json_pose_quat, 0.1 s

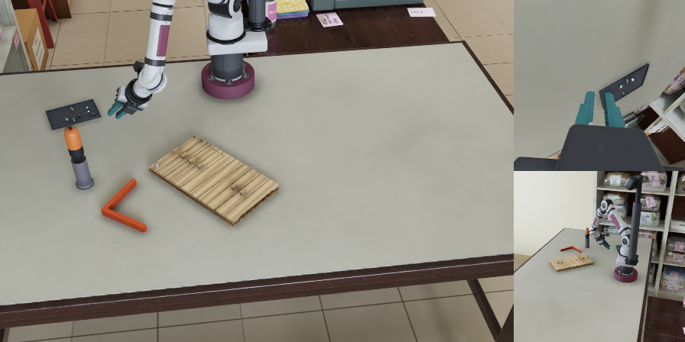R 204 -342 68, -44 -53 -73, 9 -83 55, 13. Camera 1654 -99 1130, -73 8 -67, 12 99 -1
{"arm": {"position": [0.204, -0.342, 0.068], "rotation": [0.292, 0.928, -0.024, -0.228], "gripper": 0.013}}

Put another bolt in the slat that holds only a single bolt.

{"arm": {"position": [0.187, -0.389, 0.060], "rotation": [0.247, 0.921, 0.089, -0.287]}}
